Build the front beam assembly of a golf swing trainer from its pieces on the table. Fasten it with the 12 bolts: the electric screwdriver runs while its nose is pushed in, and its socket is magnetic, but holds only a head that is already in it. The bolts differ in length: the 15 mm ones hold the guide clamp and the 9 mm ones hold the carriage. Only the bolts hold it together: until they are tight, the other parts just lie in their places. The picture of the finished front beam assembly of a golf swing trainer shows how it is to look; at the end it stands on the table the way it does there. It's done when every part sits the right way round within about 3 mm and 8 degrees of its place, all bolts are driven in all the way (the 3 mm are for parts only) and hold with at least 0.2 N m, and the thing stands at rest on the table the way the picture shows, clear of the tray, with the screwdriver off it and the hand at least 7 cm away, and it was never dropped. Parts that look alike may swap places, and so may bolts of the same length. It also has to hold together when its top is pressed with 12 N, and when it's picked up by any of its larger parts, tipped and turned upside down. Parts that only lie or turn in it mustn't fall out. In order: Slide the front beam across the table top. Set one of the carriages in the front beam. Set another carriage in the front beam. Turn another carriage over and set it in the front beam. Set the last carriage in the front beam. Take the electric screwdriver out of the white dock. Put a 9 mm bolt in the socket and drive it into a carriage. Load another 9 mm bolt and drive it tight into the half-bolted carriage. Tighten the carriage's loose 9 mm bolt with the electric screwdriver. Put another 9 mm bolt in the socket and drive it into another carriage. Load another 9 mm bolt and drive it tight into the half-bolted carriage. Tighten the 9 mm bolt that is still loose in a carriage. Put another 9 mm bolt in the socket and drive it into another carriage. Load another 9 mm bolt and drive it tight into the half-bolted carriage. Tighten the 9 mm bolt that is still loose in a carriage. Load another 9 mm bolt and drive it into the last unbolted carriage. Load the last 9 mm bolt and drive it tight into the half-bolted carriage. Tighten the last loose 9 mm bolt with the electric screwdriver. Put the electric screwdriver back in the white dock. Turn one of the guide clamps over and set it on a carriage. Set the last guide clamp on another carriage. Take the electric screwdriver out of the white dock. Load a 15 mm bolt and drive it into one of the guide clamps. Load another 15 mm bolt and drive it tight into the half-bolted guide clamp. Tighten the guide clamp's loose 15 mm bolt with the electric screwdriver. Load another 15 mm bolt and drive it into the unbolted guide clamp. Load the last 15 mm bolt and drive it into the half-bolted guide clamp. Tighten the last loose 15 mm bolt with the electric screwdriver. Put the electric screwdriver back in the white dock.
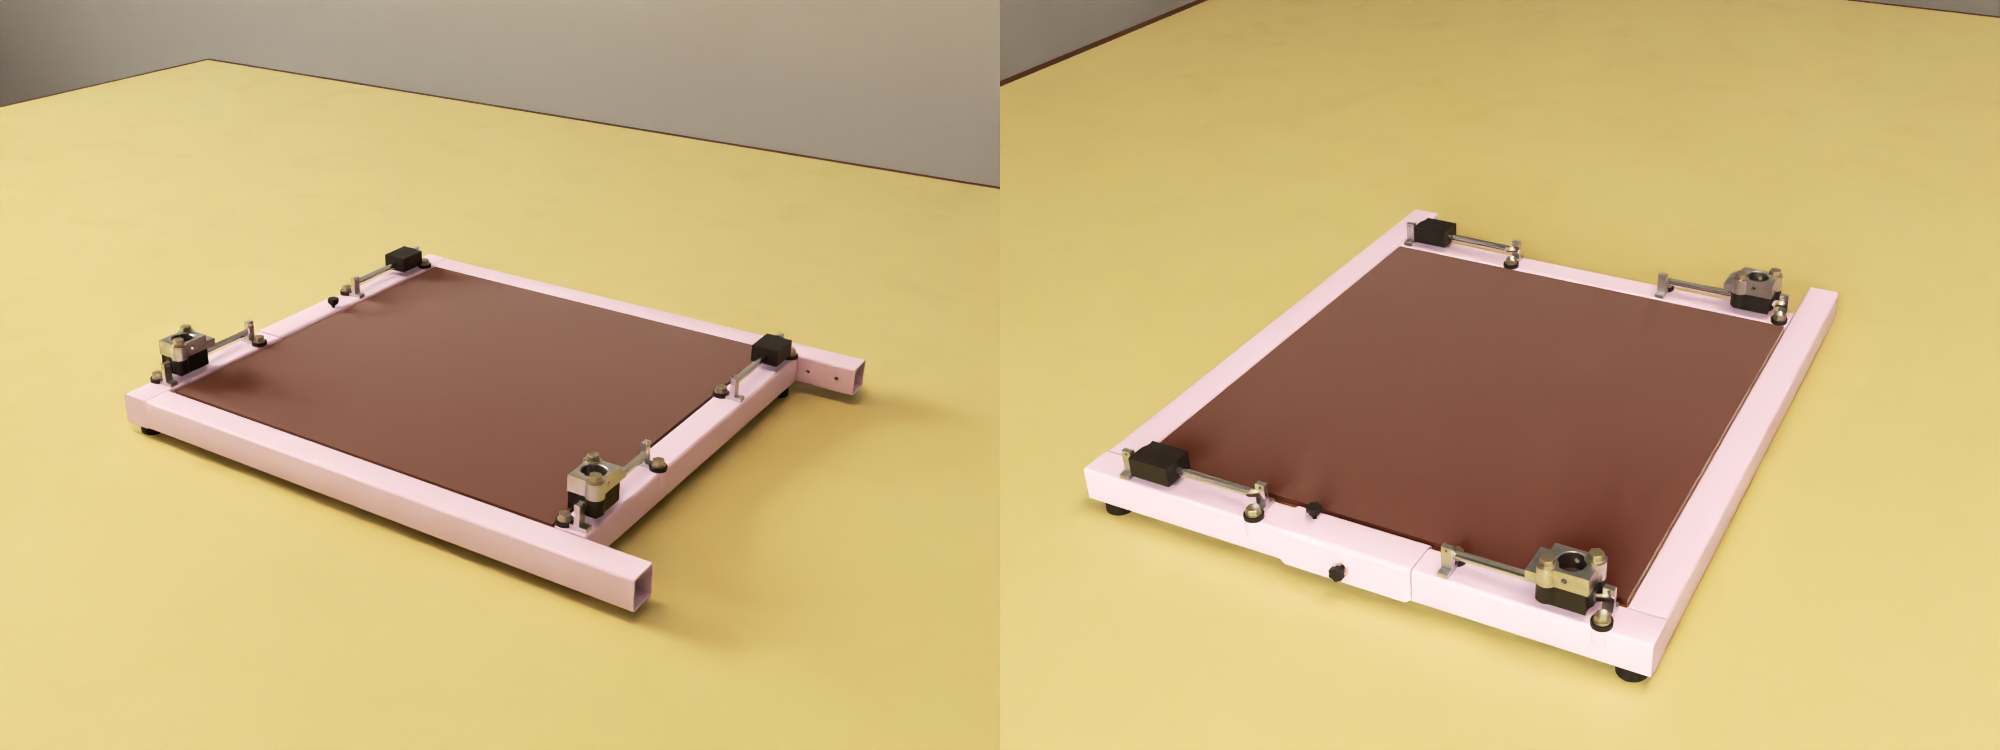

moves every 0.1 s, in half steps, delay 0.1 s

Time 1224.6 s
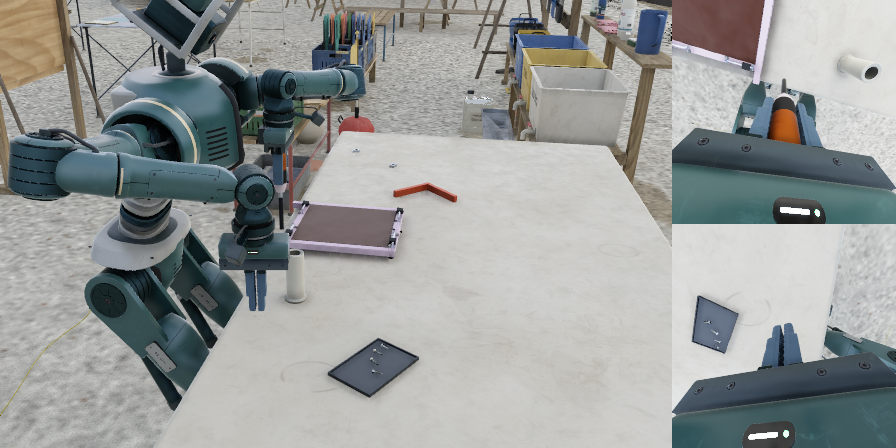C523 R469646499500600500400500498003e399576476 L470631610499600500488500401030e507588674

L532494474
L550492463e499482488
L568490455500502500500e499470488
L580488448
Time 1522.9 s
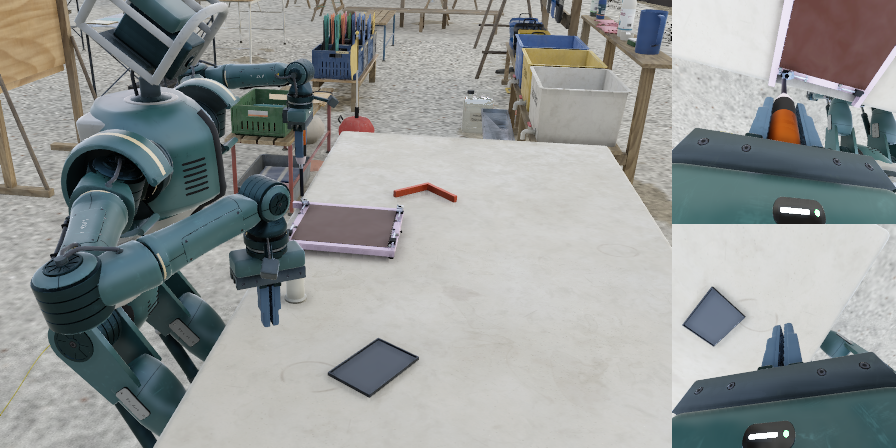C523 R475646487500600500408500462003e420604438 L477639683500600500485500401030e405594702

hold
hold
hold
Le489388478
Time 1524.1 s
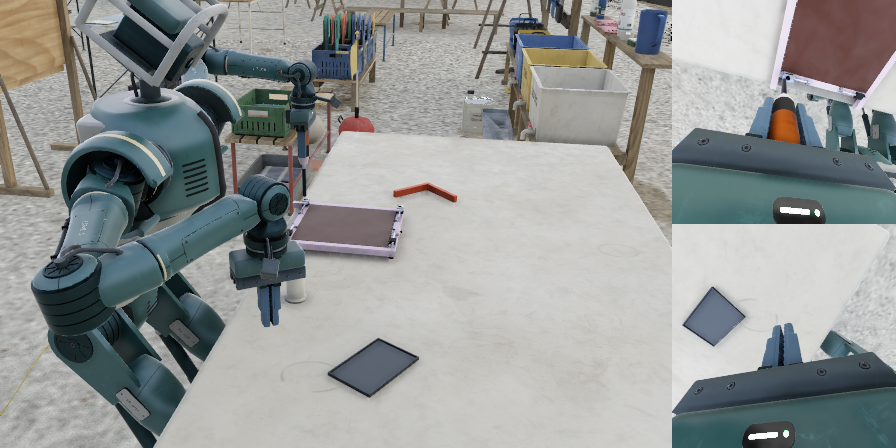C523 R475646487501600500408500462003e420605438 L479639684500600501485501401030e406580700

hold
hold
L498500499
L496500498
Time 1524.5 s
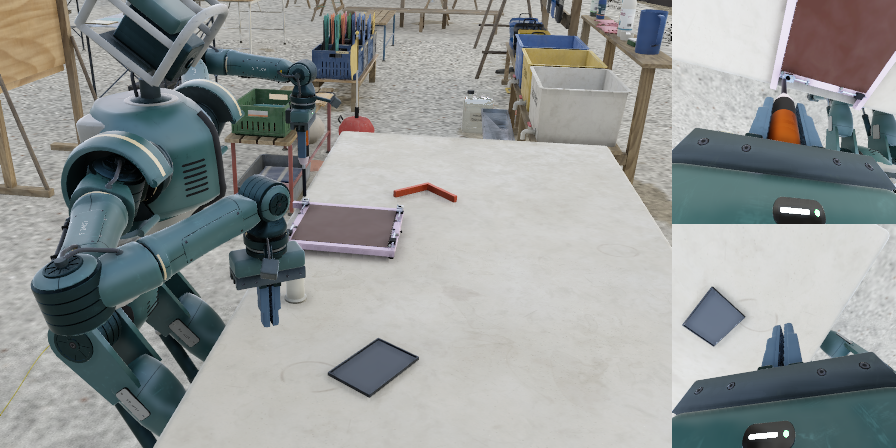C523 R475646487500600500408500462003e420605438 L478639684500600501485501401030e405580700

hold
L499502497
hold
L503500499
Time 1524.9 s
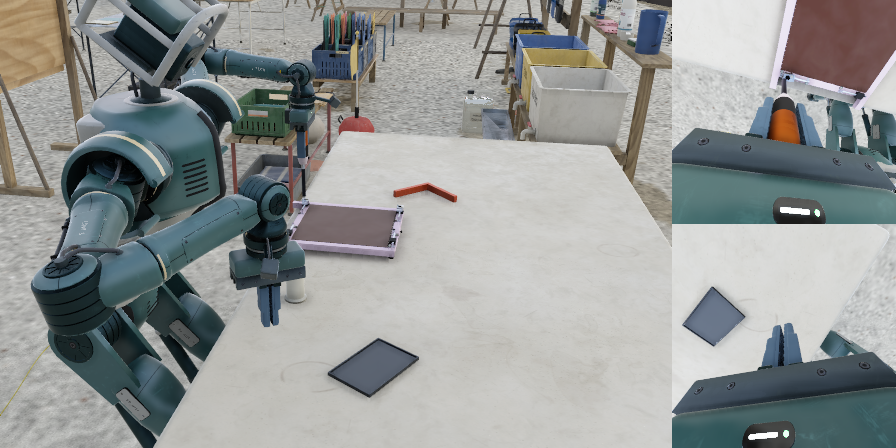C523 R475646487501600500408500462003e420605438 L478639684500600501485501401030e405580700

L504500500
hold
L502502501
L502500501
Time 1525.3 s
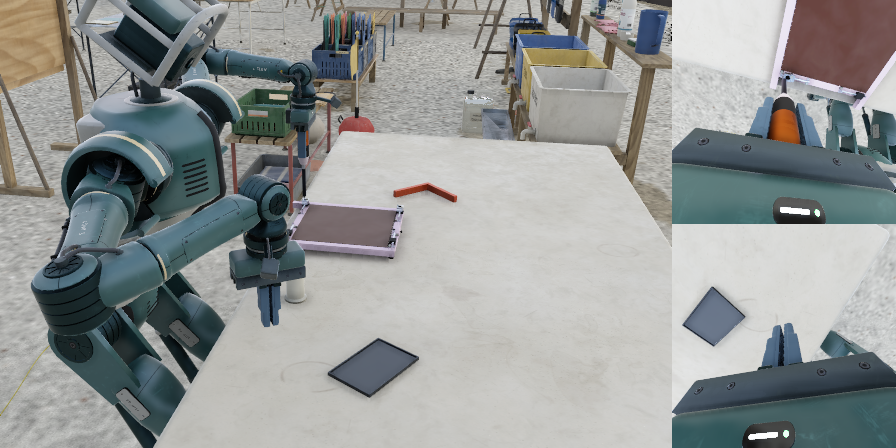C523 R475646487501600500408500462003e420605438 L479639684499600501485500401030e406580700

hold
hold
L503500499
hold
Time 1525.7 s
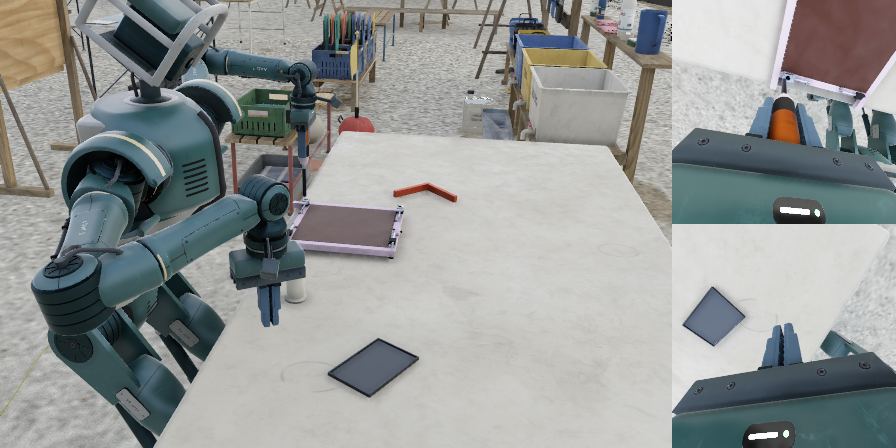C523 R475646487501600500408500462003e420605438 L479639684499600501485500401030e406580700

hold
hold
Le504414472
L498500499
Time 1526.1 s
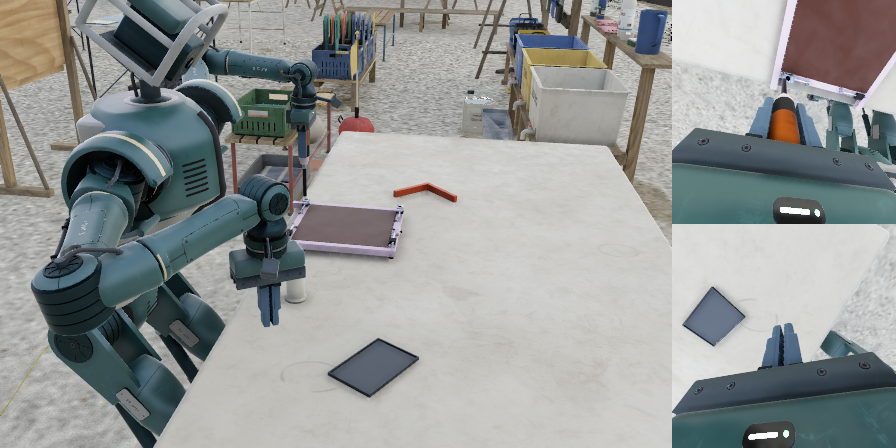C523 R475646487501600500408500462003e420605438 L479639684500600500485500401030e406575699

L495500497
L495500497
hold
L497502496
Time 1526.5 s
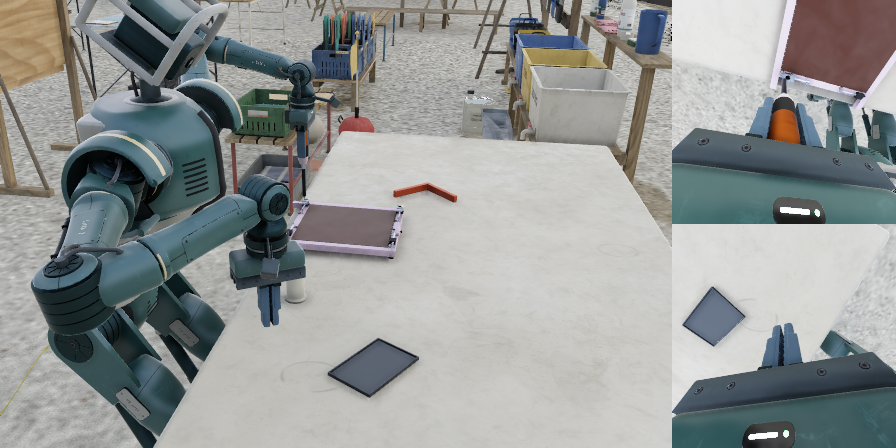C523 R475646487500600500408500462003e420604438 L478639684500600501485501401030e406569696

hold
hold
hold
hold
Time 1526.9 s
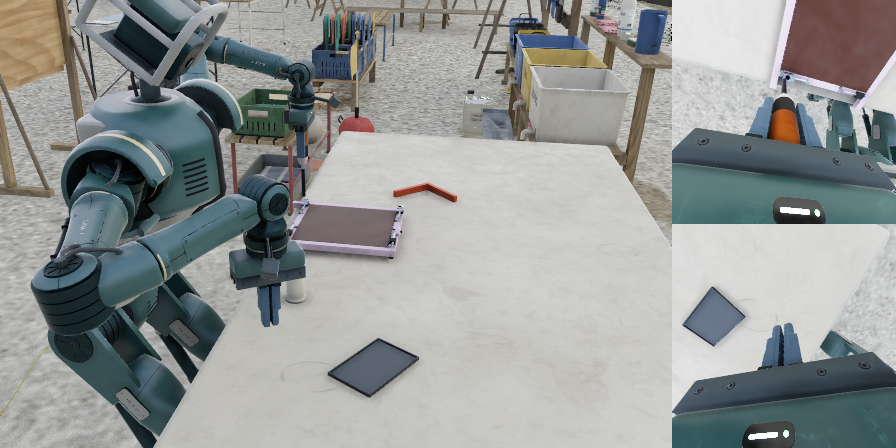C523 R475646487501600500408500462003e420604438 L478639684500600501485501401030e406569696

Le502490496
L500502500
L502500501
L504500502
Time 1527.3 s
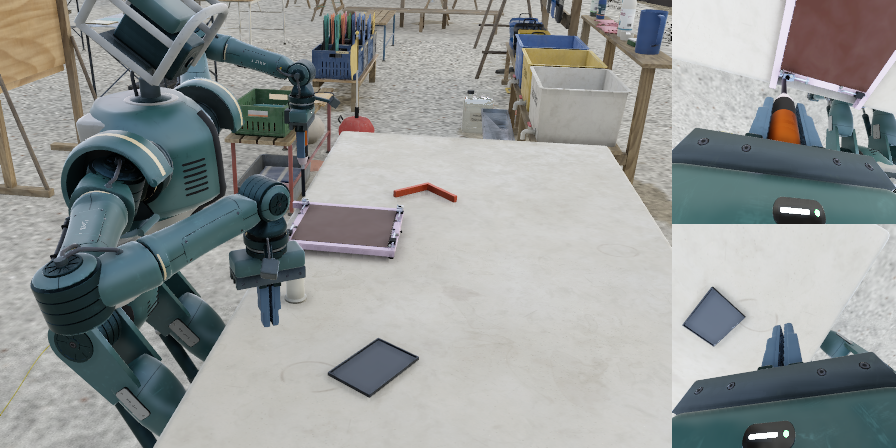C523 R475646487501600500408500462003e420604438 L478639684499600500485500401030e406568696

L504502500
L504500500
L502500501
hold
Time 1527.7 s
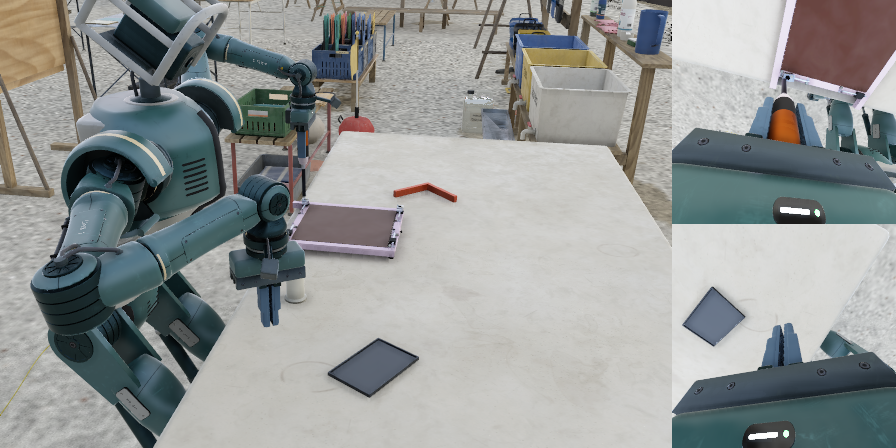C523 R475646487500600500408500462003e420604438 L478639684499600500485500401030e407568696

L498502499
hold
L499500497
hold
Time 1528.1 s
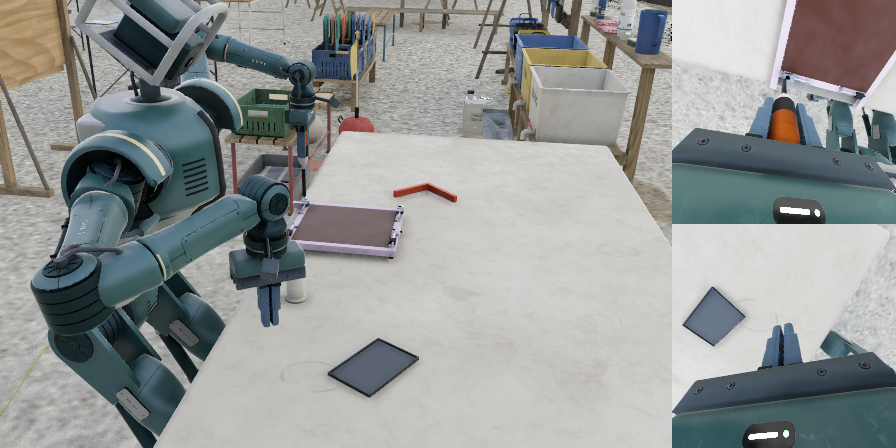C523 R475646487501600500408500462003e420604438 L478639684500600501485501401030e406568696

L501500498
L503500499
hold
L502502501
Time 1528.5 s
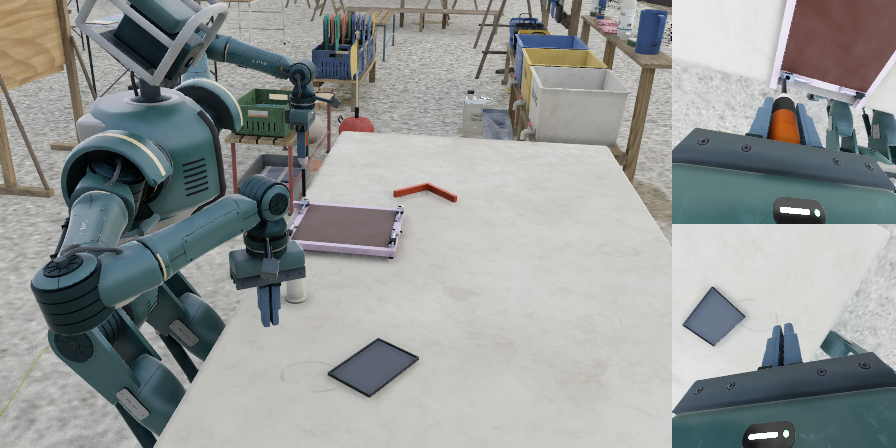C523 R475646487501600500408500462003e420604438 L478639684499600501485501401030e407568696

hold
L500500500
L498500499
hold
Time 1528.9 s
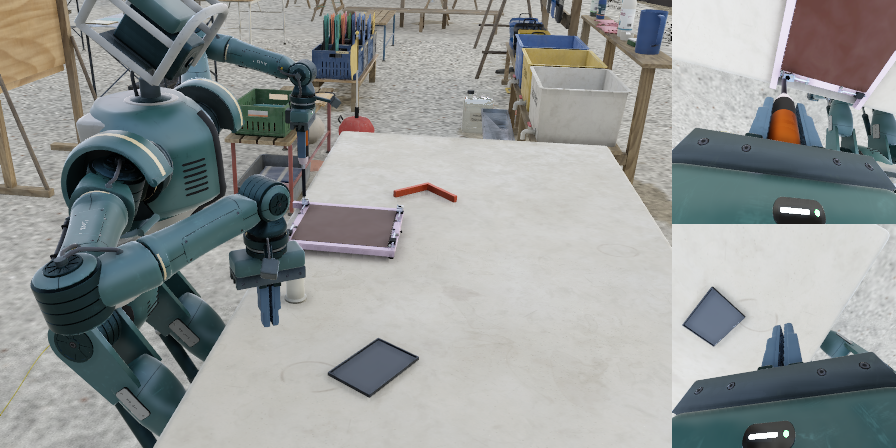C523 R475646487500600500408500462003e420604438 L478639684499600500485500401030e406568696

L499502497
hold
L501500498
L503500499
